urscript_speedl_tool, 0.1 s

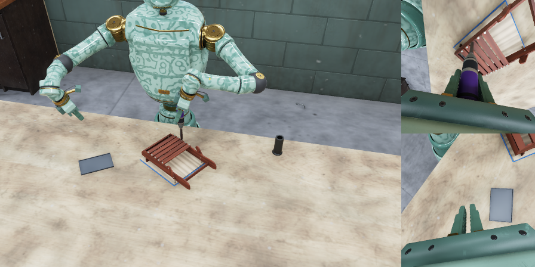R -549 1022 1328, 34 91 26, 60 0 -80, 9. L -106 1006 1307, -35 94 4, -14 -1 -99, 32. Base. Camera 1214, 0 65 76, 100 0 0

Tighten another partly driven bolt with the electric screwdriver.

speedl(in_tool([0.000, 0.000, 0.000, 0.00, 0.00, 0.00]), a=5) # right
rq_move(232) # right
speedl(in_tool([0.000, 0.000, 0.000, 0.00, 0.00, 0.00]), a=5) # left
rq_move(254) # left
set_base([0.000, 0.000, 0.00])
